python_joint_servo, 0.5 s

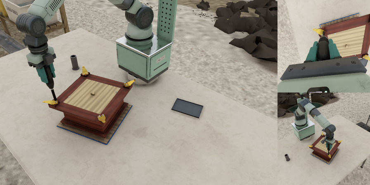R joints 12 43 22 78 -17 63 -92, 570 -17 1044, 0 0 -100, -97 -25 0, 32. Camera 862 762 1583, -56 -52 -64, -68 73 0
arm.servo_j([0.207, 0.749, 0.386, 1.354, -0.292, 1.097, -1.609])
arm.gripper.move(0.032)

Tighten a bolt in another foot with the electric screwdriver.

arm.servo_j([0.206, 0.750, 0.384, 1.368, -0.295, 1.078, -1.605])
arm.gripper.move(0.000)
